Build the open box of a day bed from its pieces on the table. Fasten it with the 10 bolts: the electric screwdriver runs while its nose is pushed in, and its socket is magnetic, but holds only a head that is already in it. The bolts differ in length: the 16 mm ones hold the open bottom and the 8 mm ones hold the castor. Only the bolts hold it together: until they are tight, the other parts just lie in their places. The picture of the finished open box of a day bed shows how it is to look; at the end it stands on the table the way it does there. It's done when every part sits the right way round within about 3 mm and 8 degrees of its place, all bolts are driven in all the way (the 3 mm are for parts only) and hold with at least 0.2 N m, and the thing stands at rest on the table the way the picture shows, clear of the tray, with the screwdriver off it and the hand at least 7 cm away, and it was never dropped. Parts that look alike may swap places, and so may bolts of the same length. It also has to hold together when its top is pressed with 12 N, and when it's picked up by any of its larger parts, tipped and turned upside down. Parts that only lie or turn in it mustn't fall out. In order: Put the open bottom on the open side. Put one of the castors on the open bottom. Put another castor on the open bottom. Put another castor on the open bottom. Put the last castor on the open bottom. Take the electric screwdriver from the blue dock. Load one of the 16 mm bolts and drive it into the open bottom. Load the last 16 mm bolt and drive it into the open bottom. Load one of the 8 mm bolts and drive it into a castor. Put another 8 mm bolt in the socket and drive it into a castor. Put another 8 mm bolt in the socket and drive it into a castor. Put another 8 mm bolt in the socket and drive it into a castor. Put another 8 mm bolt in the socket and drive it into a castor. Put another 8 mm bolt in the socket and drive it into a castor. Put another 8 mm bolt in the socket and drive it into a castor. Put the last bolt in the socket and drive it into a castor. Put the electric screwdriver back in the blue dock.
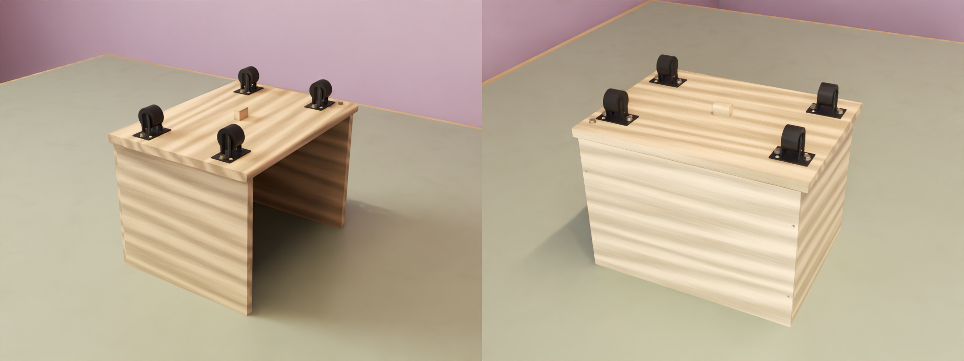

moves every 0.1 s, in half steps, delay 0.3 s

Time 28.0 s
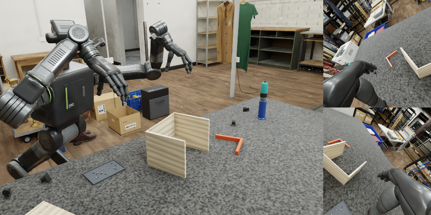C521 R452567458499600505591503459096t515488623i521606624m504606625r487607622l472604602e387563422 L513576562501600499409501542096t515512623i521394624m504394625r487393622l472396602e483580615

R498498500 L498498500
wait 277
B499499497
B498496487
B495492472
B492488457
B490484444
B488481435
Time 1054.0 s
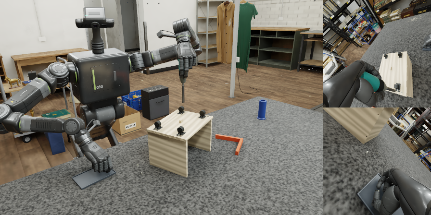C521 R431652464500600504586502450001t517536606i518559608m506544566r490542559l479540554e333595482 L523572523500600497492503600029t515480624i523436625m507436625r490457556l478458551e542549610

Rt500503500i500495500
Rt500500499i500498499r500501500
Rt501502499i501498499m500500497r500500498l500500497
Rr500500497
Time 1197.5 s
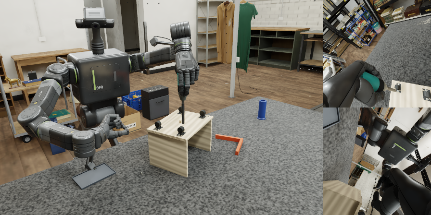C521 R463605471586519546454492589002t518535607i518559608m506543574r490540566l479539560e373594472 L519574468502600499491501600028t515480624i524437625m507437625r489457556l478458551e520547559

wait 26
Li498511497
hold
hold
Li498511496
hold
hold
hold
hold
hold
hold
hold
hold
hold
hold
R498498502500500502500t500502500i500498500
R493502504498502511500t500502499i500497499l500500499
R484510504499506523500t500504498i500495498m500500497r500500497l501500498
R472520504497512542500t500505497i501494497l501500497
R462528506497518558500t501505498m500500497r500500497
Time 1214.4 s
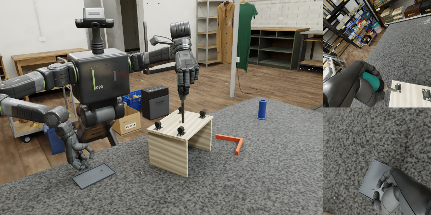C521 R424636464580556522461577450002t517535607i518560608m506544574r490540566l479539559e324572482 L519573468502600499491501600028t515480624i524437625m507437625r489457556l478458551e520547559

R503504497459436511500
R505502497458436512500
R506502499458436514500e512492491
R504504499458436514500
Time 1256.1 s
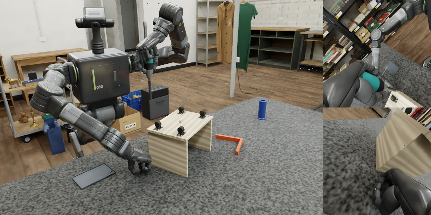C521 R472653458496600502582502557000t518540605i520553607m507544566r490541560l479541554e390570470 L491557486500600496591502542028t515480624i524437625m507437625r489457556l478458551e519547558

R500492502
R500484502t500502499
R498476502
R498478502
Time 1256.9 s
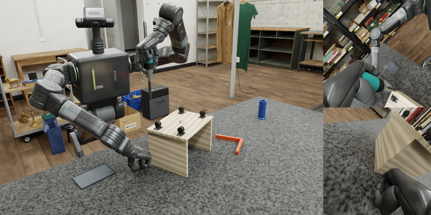C521 R472649458496600502582503558000t518540606i519553607m507544566r490542559l478541553e389568470 L491557487500600496591502542028t515480624i524437625m507437625r489457556l478458551e519546558

hold
hold
hold
hold
hold
hold
hold
hold
Lt501474492
hold
hold
Lt501474493
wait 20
R494496499500498500500
R487494497500494500500
R473490490500490500500
R462490484500484500500t499502499
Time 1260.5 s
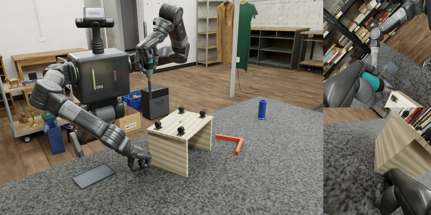C521 R472649458496600502582503558000t518540606i519553607m507544566r490542559l478541553e389568470 L491557486500600496591502542028t515480624i524437625m507437625r489457556l478458551e519546558

R449490481500478500500
R443492484500472500500i501497499
R438494487500466500500t500502499
R439496491500464500500
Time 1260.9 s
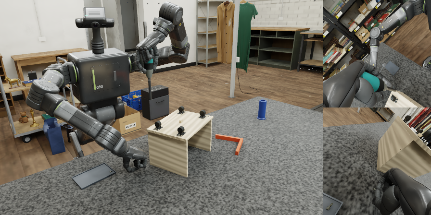C521 R467648456496600501577502564000t517540606i519553607m507544566r490542559l478541553e387568469 L491557487500600496591502542028t515480624i524437625m507437625r489457556l478458551e519546558

R441498493500462500500
R441498493500462502500 Lt500474493
R441498493500462502500
R441498495500462502500
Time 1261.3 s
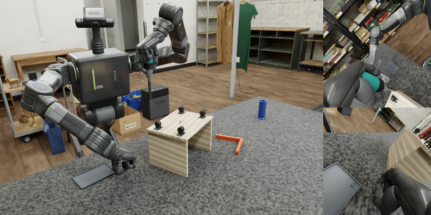C521 R456648453496600500561502579000t517540606i520552608m507544566r490542559l478541553e382569468 L491557486500600496591502542028t515480624i524437625m507437625r489457556l478458551e519546558

R442496499500462500500t501502499i500498499
R443496503500460500500
R444496508500460500500
R445496510500462502500
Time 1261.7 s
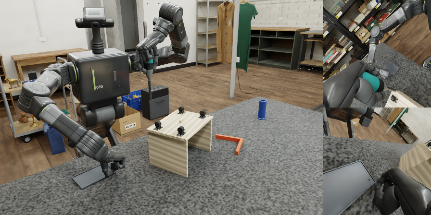C521 R445648452496600499539502592000t517540606i520552608m507544566r490542559l478541553e379570468 L491557486500600496591502542028t515480624i524437625m507437625r489457556l478458551e519546558

R445496510500464502500
R446496508498464502500
R453498509498466500500
R461500509500472500500
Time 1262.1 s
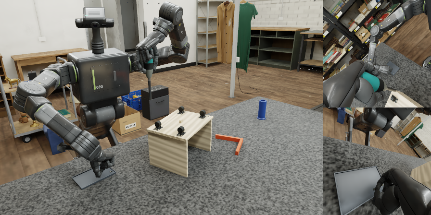C521 R435647453496600498515502599000t517540606i519552608m507544566r490542559l478541553e375569467 L491557486500600496591502542028t515480624i524437625m507437625r489457556l478458551e519546558

R475504506500482500500
R486510503500490502500
R497514503t500503499 Lt501474493
R501516504
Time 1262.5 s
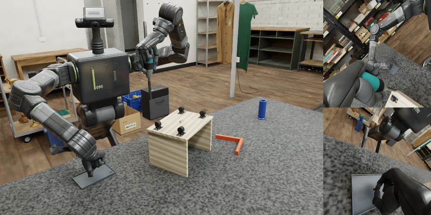C521 R427648455497600497494503600000t517540606i519552608m507544566r490542559l478541553e371567467 L491557486500600496591502542028t515480624i524437625m507437625r489457556l478458551e519546558

R500512502
R500506502t501503498
hold
R500498502
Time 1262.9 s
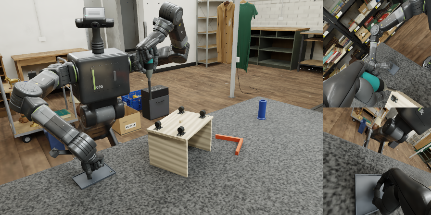C521 R426651455496600497491502600000t517540606i519553608m507544566r490542559l478541553e372569467 L491557486500600496591502542028t515480624i524437625m507437625r489457556l478458551e519546558

hold
hold
hold
hold
Rt500501499i500499499
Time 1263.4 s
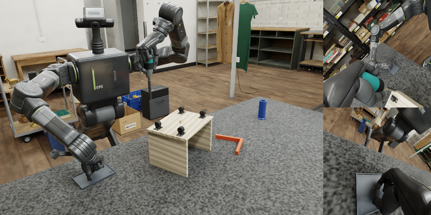C521 R426652455496600497491502600000t517540606i519553608m507544566r490542559l478541553e372570467 L491557486500600496591502542028t515480624i524437625m507437625r489457556l478458551e519546558

R500492502t500499500i500501500
R503484503e504488499
R505474505t500498500i500502500
R510470506t500495500i499506500m500499503r500500502l500500502
R513470505t500496500m500499505r500498503l500500503
R513480505m500500506r500498504l500500503
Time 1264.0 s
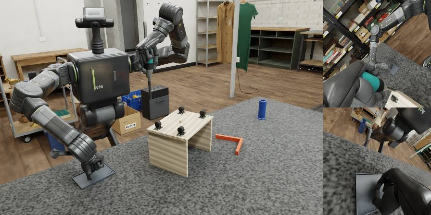C521 R426651455496600497491502600000t517539606i519553608m507544566r490542559l478541553e372569467 L491557486500600496591502542028t515480624i524437625m507437625r489457556l478458551e519547558

Rm500500504r500498503
Rr500500502l500500502
R498496502m500500502r500500502
R498496502
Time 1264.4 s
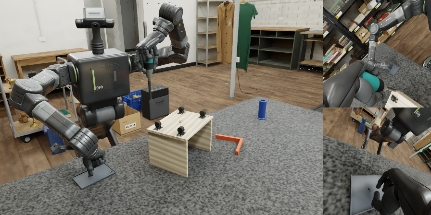C521 R428646455496600497491502600001t517535606i519559608m507543571r490540562l478540556e373566467 L491557486500600496591502542028t515480624i524437625m507437625r489457556l478458551e519547557

Rr500501502l501499502
hold
Rl500499501
hold
hold
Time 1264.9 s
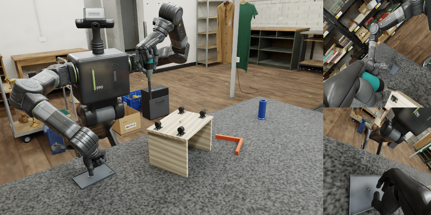C521 R428646455496600497491502600002t517535606i518559608m507544574r490540566l479540559e373566467 L491557486500600496591502542028t515480624i524437625m507437625r489457556l478458551e519547557

Lm499509496
Rl501500500
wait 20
Li498512496
hold
hold
hold
hold
hold
hold
hold
hold
hold
hold
hold
R500494502498494498500
R498492502497484497500
R497484503492466494500
R493480506490448492500
R491480506488434491500
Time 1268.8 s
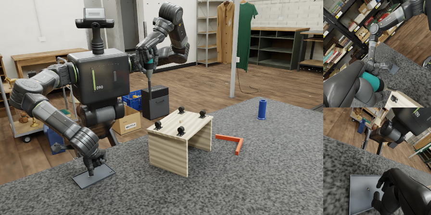C521 R428646455496600497490503599002t517535606i518559608m507544574r490541566l479539559e373566467 L491557486500600496591502542028t515480624i524437625m506437625r489457556l478458551e519547557

R491484504487428489500
R491488504488428491500e503476503
R492492502490426490500
R492494502492426492500
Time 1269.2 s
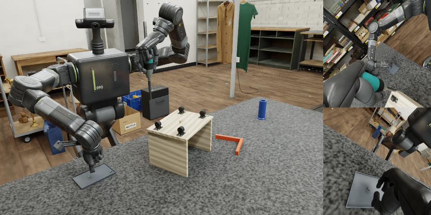C521 R427643456503600491461510592002t517535606i518559608m507544574r490541566l479539559e373563467 L491557486500600496591502542028t515480624i524437625m506437625r489457556l478458551e519547557

R491498504492426494500
R492496502493424495500
R492496502493422497500 Lt500475493
R492496502494424499500e497480503
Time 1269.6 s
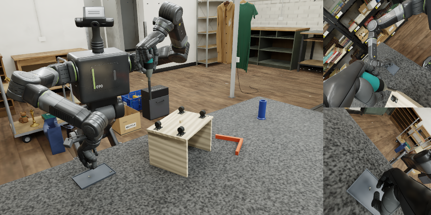C521 R426641457516598489424519561002t517535606i518559608m507544574r490541566l479539559e372558468 L491557487500600496591502542028t515480624i524437625m506437625r489457556l478458551e519546558

R492496502494424499500
R494496499494424499500
R494498499494424501500
R494498499493424504500e479506499
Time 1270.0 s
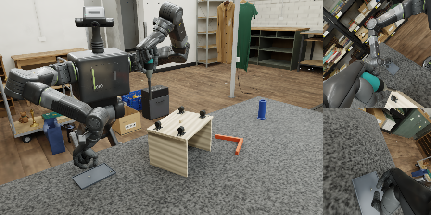C521 R424641458523597495404523516002t517535606i518559608m507544574r490541566l479539559e370556468 L491557486500600496591502542028t515480624i524437625m506437625r489457556l478458551e519546558

R496496501491424506500
R495496503492424508500
R497492503490426509500e476504501
R493498506488428511500
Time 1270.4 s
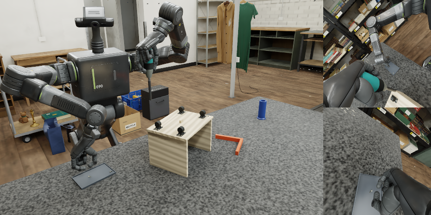C521 R422641458523597503409522466002t517535606i518559608m507544574r490541566l479539559e367553469 L491557486500600496591502542028t515480624i524437625m506437625r489457556l478458551e519546558

R495498505486428511500e473514500
R497500503487432513500e471518500 Le498498500
R497504505488440511500
R497510505492458508500
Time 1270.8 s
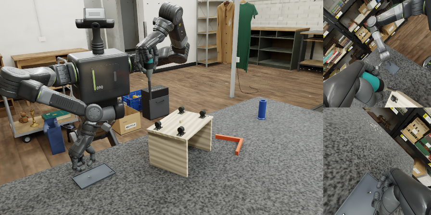C521 R419641458515599506435514425002t517535606i518559608m507544574r490541566l479539559e362555469 L491557487500600496591502542028t515480624i524437625m506437625r489457556l478458551e519547557

R497524507495474505500e492522500
R498522502497488503500 Lm501509497
R500516502e493526497
R500508502 Lm500509497
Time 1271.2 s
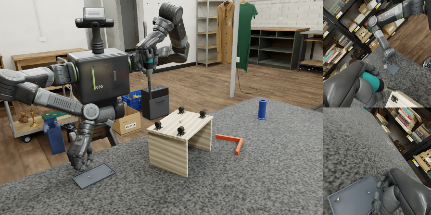C521 R418642458505600503469504405002t517535606i518559608m507544574r490541566l479539559e358557469 L491557486500600496591502542028t515480624i524437625m506437625r489457556l478458551e519546558

hold
hold
hold
hold
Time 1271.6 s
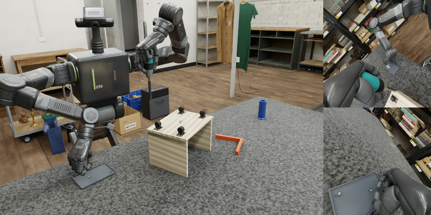C521 R417646458504600502475503403002t517535606i518559608m507544574r490541566l479539559e357562469 L491558486500600496591502542028t515480624i524437625m507437625r489457556l478458551e519547558

Lt501474493
hold
hold
hold
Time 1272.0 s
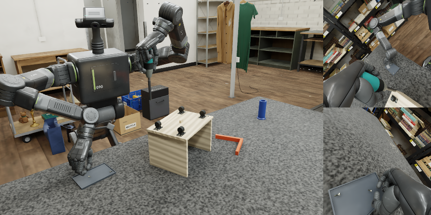C521 R417646458504600502474503403002t517535606i518559608m507544574r490541566l479539559e357561469 L491557487500600496591502542028t515480624i524437625m506437625r489457556l478458551e519546558

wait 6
R502502502
R508508500
R514516499 Lm500509496
R514518499
R510518500
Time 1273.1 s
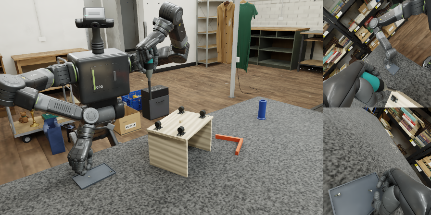C521 R417646458504600502474503403002t517535606i518559608m507544574r490541566l479539559e357562469 L491557486500600496591502542028t515480624i524437625m506437625r489457556l478458551e519547558

R504516501
R500512502
hold
R500500502 Lt502474493
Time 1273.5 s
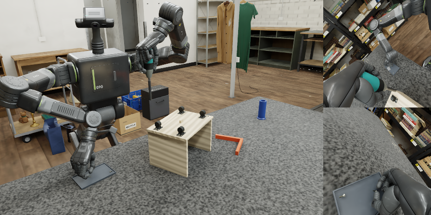C521 R420650457504600502474503403002t517535606i518559608m507544574r490541566l479539559e360564468 L491557486500600496591502542028t515480624i524437625m507437625r489457556l478458551e519547558

hold
R500498502
hold
hold
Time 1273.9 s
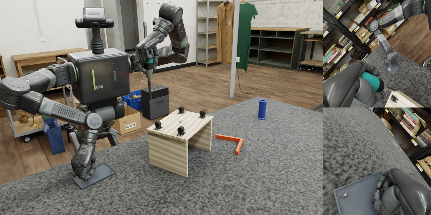C521 R420652457504600502474503403002t517535606i518559608m507544574r490541566l479539559e361565468 L491557486500600496591502542028t515480624i524437625m507437625r489457556l478458551e519546558

R500498500
hold
R502500502
Rt500504500i500495500
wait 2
Rt500502500i500496500
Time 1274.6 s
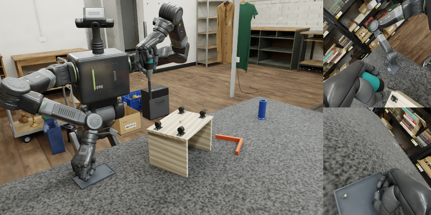C521 R420652457504600502474503403002t517535606i518559607m507544574r490541566l479539559e361565468 L491557486500600496591502542028t515480624i524437625m507437625r489457556l478458551e519547558

Ri500496500
Rt500502500
R498498502t500499500i500501500
Rt501502499i501498499m499500498r500500498l500500499
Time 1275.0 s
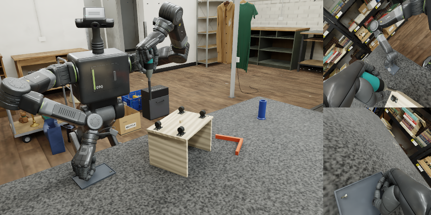C521 R420652457504600502474503403000t517539606i519554607m507544574r490541566l479539559e361565468 L491557486500600496591502542028t515480624i524437625m507437625r489457556l478458551e519547558

Rm500500497r500500497l500500497
Ri500497499m500500497
Rm500500497r500500497l500500497
Rt500503499m500500497r500500497e482536502
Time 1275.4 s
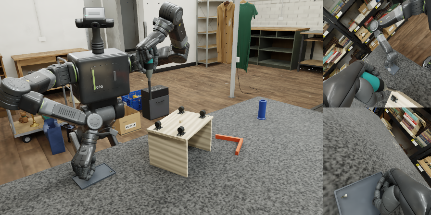C521 R420652457504600502474503403000t517539606i519553607m507544574r490541566l479539559e361565468 L491557486500600496591502542028t515480624i524437625m507437625r489457556l478458551e519547558

Rm500500497l500501498
Rm500500497r500501498l500501498
Rr500501498
hold
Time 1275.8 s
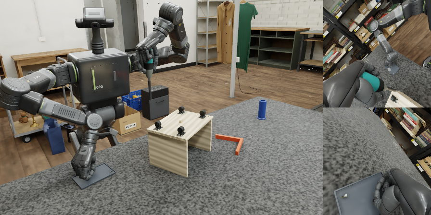C521 R420652457504600502475503403000t518539606i519552607m506544570r490540562l479539556e360566468 L491557486500600496591502542028t515480624i524437625m507437625r489457556l478458551e519547558

hold
hold
hold
R500492502
R500486502
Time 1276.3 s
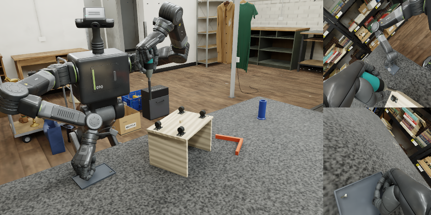C521 R420652457504600502474503403000t518539606i519552607m507544567r490541559l478540554e359569468 L491557486500600496591502542028t515480624i524437625m507437625r489457556l478458551e519547558

R500478502t500503498
R500476502
hold
hold
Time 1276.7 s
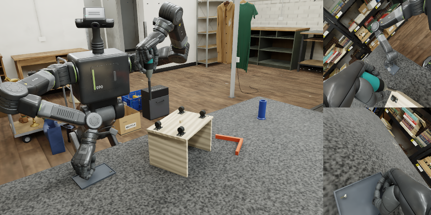C521 R420651457504600502474503403000t518539606i519552608m507544567r490541559l478540554e358569468 L491557486500600496591502542028t515480624i524437625m507437625r489457556l478458551e519547557

hold
hold
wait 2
Ri501497498
hold
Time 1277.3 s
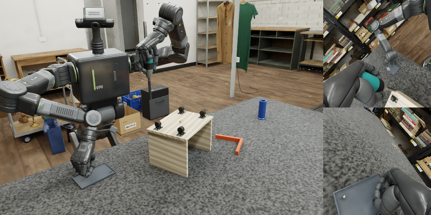C521 R420648457504600502474503403000t518539606i519552608m507544567r490541559l478540554e358568468 L491557486500600496591502542028t515480624i524437625m507437625r489457556l478458551e519547558

hold
Rt500502499
hold
hold
hold
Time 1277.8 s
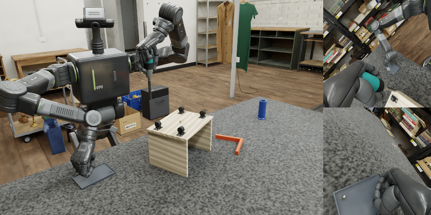C521 R420648457504600502474503403000t518539606i520552608m506544567r490541559l478540554e358568468 L491557486500600496591502542028t515480624i524437625m507437625r489457556l478458551e519547558

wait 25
R498496502
R501486504502504500500 L486496493
R501474504506510499500 L468494478500496500500m499510496
R506462509516526498500 L439492458500494500500
R507458513526544498500 L417488443500492500500
R517456519536560498500 L418492445500494500500
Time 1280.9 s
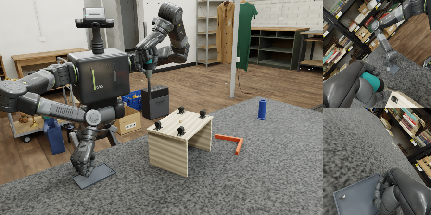C521 R420647457504600502473504404000t518539606i520552608m506544567r490541559l478540554e357567468 L489557485500600496591502542028t515480624i524437625m507437625r489457556l478458551e518546557

R519460522540566497500 L440496460
R525462527542568497500 L462502476498496500500
R530464532543568499500 L471502480498496500500
R532464534545568498500 L478508484e481498490
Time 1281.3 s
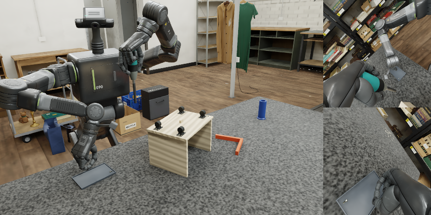C521 R423640460509598518446520418000t518539606i520552608m506544567r490541559l478540554e360565468 L475556475500600497589501546028t515480624i524437625m506437625r489457556l478458551e508543549

R534466533545566498500 L486514493
R538464532547564498500 L494520499
R542460533547562500500 L498524502
R546456531547560500500i500497498 L500518502
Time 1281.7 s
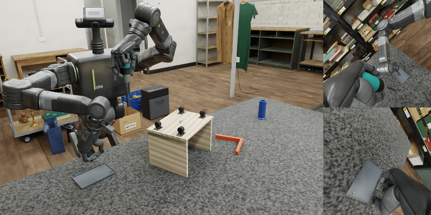C521 R430632467524589538418539459000t518539606i520552608m506544567r490541559l478540554e365566467 L470558471500600497588502548028t515480624i524437625m506437625r489457556l478458551e502543546

R547454528547556500500e520510499 L501512504
R549454526551554499500 L499508504
R550452521553554498500 L499506504
R553450517555552498500 L501504504
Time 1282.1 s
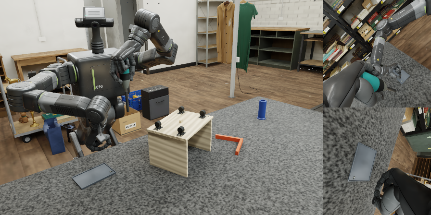C521 R440624472543576550411545508000t517539606i519552607m506544567r490541559l478540554e369568467 L470563471500600497588502548028t515480624i524437625m506437625r489457556l478458551e504546546

R555448514556552495500
R554450512560550495500
R555450508564548494500t500502500
R551450501564542494500
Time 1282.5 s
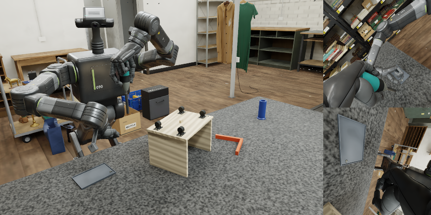C521 R450614475562557554422534553000t517539606i519552607m506544567r490541559l478540554e372571467 L469565471500600497588502548028t515480624i524437625m506437625r489457556l478458551e504547546

R549450497562538492500
R536452498547530491500t500502499
R523458501531520493500t500503498i500498499
R509472504515508495500
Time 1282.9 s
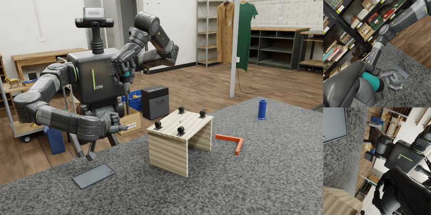C521 R461603474580532551444508582000t517539607i519552607m506544567r490541559l478540554e373578468 L469565471500600497588502548028t515480624i524437625m506437625r489457556l478458551e505547546

R503486505
R501496504502500500500
hold
hold
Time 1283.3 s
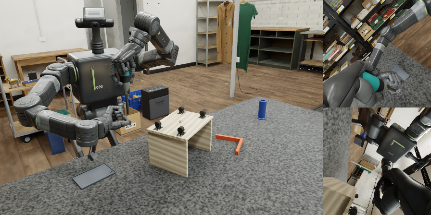C521 R466597473586519546454493588000t517540606i519551607m507544567r490541559l478540554e373582469 L469565471500600497588502548028t515480624i524437625m506437625r489457556l478458551e505547546

R499498504
hold
hold
hold
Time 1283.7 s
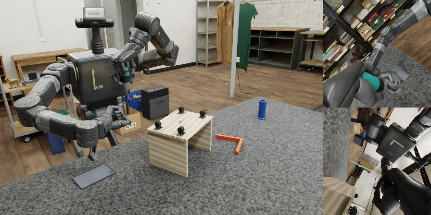C521 R466596473586519547454492589000t517540606i519551607m507544567r490541559l478540554e373583469 L470565471500600497588502548028t515480624i524437625m506437625r489457556l478458551e505547546

hold
hold
hold
hold
hold
hold
hold
hold
hold
hold
hold
hold
hold
hold
hold
hold
hold
hold
hold
hold
Lt501475493
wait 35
Rt501504497i501496498 L501488504
Rt502509495i502492496 L501472506
R498502502t502510495i502491495 L511456514
R496512499t501506496i501496497m500500502r500500502l500500502 L536456533500502500500
R491528496496500499500t500500499i500503500m500498504 L563466551500506500500t500475493e542490533
